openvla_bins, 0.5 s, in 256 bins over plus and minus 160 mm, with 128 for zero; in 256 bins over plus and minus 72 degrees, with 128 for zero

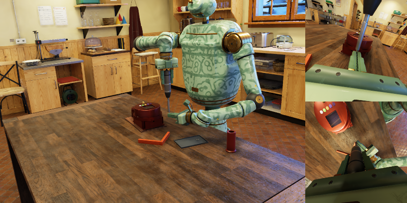R 77 -106 1454, 6 96 28, 97 -12 21, 36. L 97 74 1500, -73 -5 68, 66 -26 70, 2. Base. Camera 615, -6 -96 -29

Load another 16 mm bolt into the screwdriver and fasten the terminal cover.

129 131 129 128 118 125 59 128 128 128 128 128 128 0 128 128 128
